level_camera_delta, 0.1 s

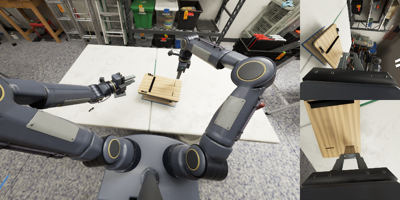R 199 501 513, 0 100 -1, 29 1 96, 38. L -102 439 418, 70 26 67, 19 -96 18, 21. Base. Camera 693, 0 85 52, 100 0 0

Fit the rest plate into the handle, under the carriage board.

R500506500501499500462 L500500500500500500500 B500500500
